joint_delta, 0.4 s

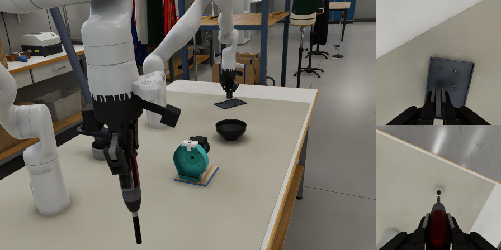R joints -57 44 -78 70 43 96 12, 513 -510 322, 0 1 -100, 38 -92 -1, 30. L joints -32 46 45 106 -44 47 38, 280 722 50, 0 0 -100, 89 -46 0, 8. Camera 821 -890 605, -41 82 -39, 90 42 -6

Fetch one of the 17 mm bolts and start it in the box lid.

R500500500499500501500470 L487520480510475473511501
